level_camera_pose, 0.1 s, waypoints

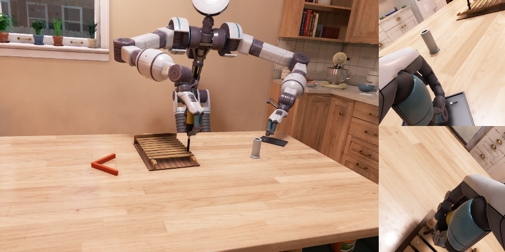R 32 400 1273, -11 99 7, 58 13 -80, 21, tips 22 39 153, 33 79 154, 9 81 154. L 485 507 1600, -22 97 -7, 38 15 91, 0, tips 24 -50 133, 28 -65 135, 9 -54 87. Base. Camera 539, 2 29 96, 100 -8 0
R508600568489599507558513420021t500500500i500500500m500500500 L621627650478597493538515591000t500500500i500500500m500500500 B500500500

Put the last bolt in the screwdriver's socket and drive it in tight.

R508600568489599507558512419006t503522492i498492497m500486494 L621627650479598493539515591001t500498499i500501499 B501499500
